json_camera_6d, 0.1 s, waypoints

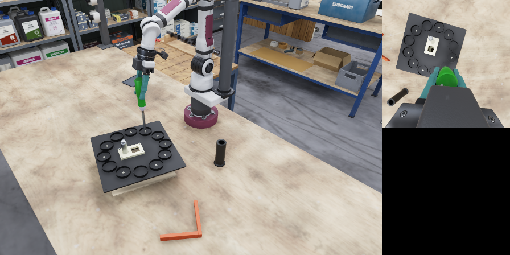R -196 -129 1043, -23 86 46, -57 -50 65, 34. Camera 810, 1 -79 -61
{"arm": {"position": [-0.196, -0.129, 1.043], "rotation": [-0.787, 0.107, -0.608, -0.571, -0.501, 0.650], "gripper": 0.034}}

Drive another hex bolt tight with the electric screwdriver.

{"arm": {"position": [-0.195, -0.128, 1.044], "rotation": [-0.786, 0.109, -0.608, -0.572, -0.499, 0.651], "gripper": 0.024}}
